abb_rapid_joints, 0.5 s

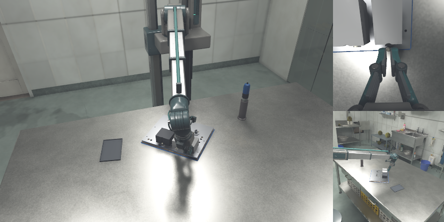R joints 15 81 246 246 8 -97 -154, 903 -197 49, -24 21 -95, 66 75 0, 6. Torso joints 690. Base. Camera 1682 -464 831, -80 19 -57, 25 97 -4
MoveAbsJ [15.2,80.6,246.2,246.1,8.4,-97.4,-154.0], vmax, fine, tool0;
g_MoveTo 6.3;
Set_torso [690.0];
Set_base [0.0,0.0,0.0];

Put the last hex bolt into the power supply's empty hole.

MoveAbsJ [15.0,80.1,245.0,244.9,8.2,-97.1,-153.7], vmax, fine, tool0;
g_MoveTo 5.6;
